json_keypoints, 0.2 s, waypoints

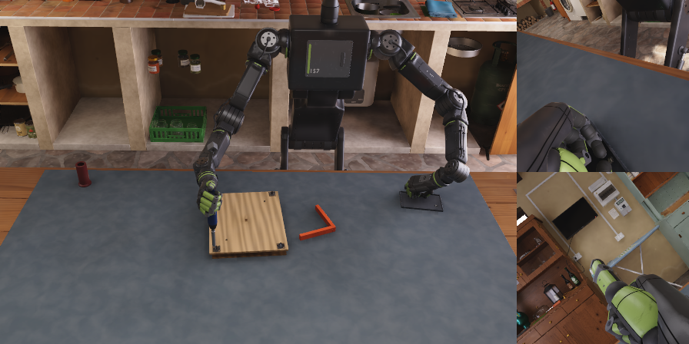R 723 -336 252, 65 75 -10, 75 -62 23, 0, tips 65 95 80, 23 40 65, 5 41 70, -11 39 72, -29 44 70. L 342 339 0, -21 5 -98, 39 92 -4, 0, tips 18 -37 106, 19 -56 108, 7 -43 72, -10 -40 64, -22 -39 58. Base. Camera 1916 -252 1201, -82 0 -57, 0 100 1
{"right": {"points": [645.0, -426.7, 263.7, 715.5, -330.1, 249.5, 730.5, -342.5, 254.1], "thumb": [64.9, 95.2, 80.1], "index": [22.7, 40.4, 64.5], "middle": [4.9, 41.1, 70.0], "ring": [-11.4, 38.9, 71.5], "little": [-28.9, 44.1, 70.4]}, "left": {"points": [366.9, 333.0, 116.8, 345.8, 347.9, -0.8, 337.9, 329.5, 0.0], "thumb": [17.9, -36.9, 106.1], "index": [18.7, -56.3, 107.8], "middle": [6.7, -43.4, 72.2], "ring": [-9.6, -40.4, 64.4], "little": [-21.6, -39.2, 58.2]}, "base": [0.0, 0.0, 0.000]}

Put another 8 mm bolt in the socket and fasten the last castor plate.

{"right": {"points": [645.0, -427.0, 264.6, 715.3, -330.4, 249.8, 730.4, -342.8, 254.3], "thumb": [64.4, 95.4, 79.3], "index": [22.7, 41.3, 60.6], "middle": [5.0, 42.8, 65.7], "ring": [-11.6, 39.8, 66.5], "little": [-28.9, 43.9, 68.8]}, "left": {"points": [366.0, 332.3, 117.2, 345.6, 348.3, -0.4, 336.8, 330.4, 0.4], "thumb": [17.9, -37.4, 106.2], "index": [18.2, -57.6, 107.9], "middle": [6.6, -43.5, 73.6], "ring": [-9.6, -40.5, 66.1], "little": [-21.1, -39.2, 59.0]}, "base": [-0.1, 0.0, 0.000]}
